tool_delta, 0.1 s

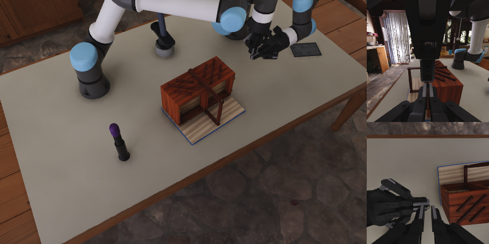R 290 842 920, 0 100 0, -87 0 -49, 13. L 309 890 931, -86 13 -49, -49 -1 87, 3. Camera 1119, 0 83 55, 100 0 0

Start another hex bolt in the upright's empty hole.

R499501503 L500500500500500500501
